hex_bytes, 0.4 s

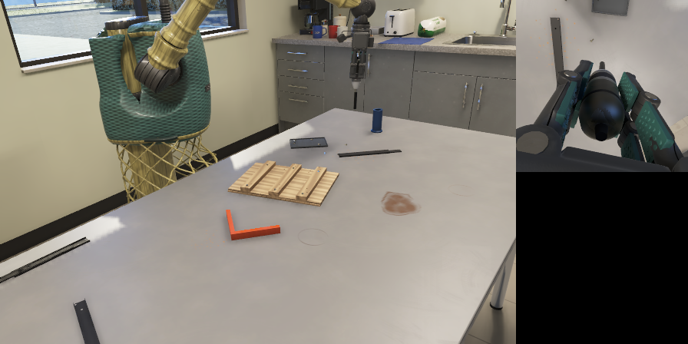R 353 335 1564, -6 100 -1, 19 3 98, 33. Base. Camera 1374, -3 42 91, 100 6 0

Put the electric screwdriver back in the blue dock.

562B5282C8577D21BECAE800800800
